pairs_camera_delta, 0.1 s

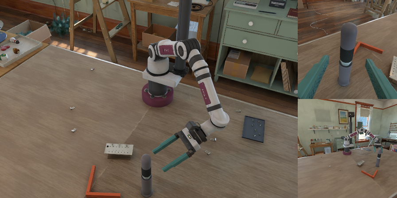R 42 212 931, -83 56 3, -39 -61 69, 70. Camera 1718, -1 -75 -67

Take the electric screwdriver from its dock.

position x=-17 y=+11 z=-1
